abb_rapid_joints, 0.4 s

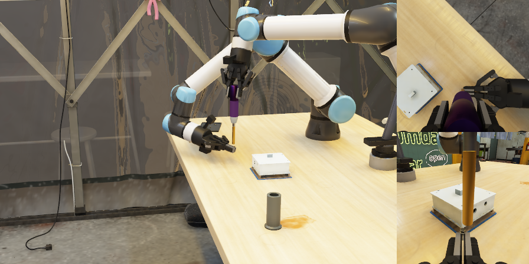R joints -1 48 80 53 47 10, 548 -136 64, -69 69 -20, 71 71 0, 1. L joints 43 31 62 94 107 89, 535 -116 281, 22 20 -95, 71 -70 1, 32. Camera 979 1712 656, -16 -95 -27, -99 17 -1
T_ROB_R: MoveAbsJ [-1.5,48.2,79.6,52.7,47.4,10.2], vmax, fine, tool0;
T_ROB_R: g_MoveTo 1.4;
T_ROB_L: MoveAbsJ [43.4,30.5,62.3,94.0,107.2,88.6], vmax, fine, tool0;
T_ROB_L: g_MoveTo 31.6;

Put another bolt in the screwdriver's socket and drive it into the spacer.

T_ROB_R: g_MoveTo 0.2;
T_ROB_L: MoveAbsJ [43.8,30.5,63.1,94.6,107.2,89.0], vmax, fine, tool0;
T_ROB_L: g_MoveTo 21.8;
